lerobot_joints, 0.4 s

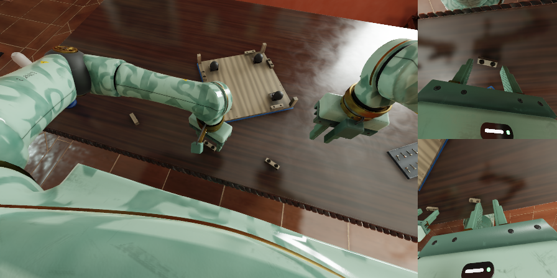R joints 70 46 -67 122 119 -127 -65, 410 -189 924, 1 0 -100, 0 -100 0, 24. L joints 71 29 -94 112 92 -102 99, 372 86 799, 0 1 -100, 31 95 1, 62. Torso joints 307. Base. Camera 137 18 1321, 42 13 -90, 29 -96 0
{"right_j1.pos": 70.2, "right_j2.pos": 45.8, "right_j3.pos": -67.4, "right_j4.pos": 121.5, "right_j5.pos": 118.6, "right_j6.pos": -126.5, "right_j7.pos": -65.2, "right_grip.pos": 22, "left_j1.pos": 70.6, "left_j2.pos": 29.0, "left_j3.pos": -93.6, "left_j4.pos": 112.5, "left_j5.pos": 92.3, "left_j6.pos": -101.7, "left_j7.pos": 99.3, "left_grip.pos": 56, "t1.pos": 307.2, "forward.pos": 0.0, "left.pos": 0.0, "turn_left.pos": 0.0}

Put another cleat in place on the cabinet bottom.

{"right_j1.pos": 70.2, "right_j2.pos": 45.8, "right_j3.pos": -67.4, "right_j4.pos": 121.5, "right_j5.pos": 118.6, "right_j6.pos": -126.5, "right_j7.pos": -65.2, "right_grip.pos": 22, "left_j1.pos": 67.6, "left_j2.pos": 28.4, "left_j3.pos": -94.1, "left_j4.pos": 109.6, "left_j5.pos": 88.2, "left_j6.pos": -99.3, "left_j7.pos": 96.7, "left_grip.pos": 56, "t1.pos": 307.2, "forward.pos": 0.0, "left.pos": 0.0, "turn_left.pos": 0.0}
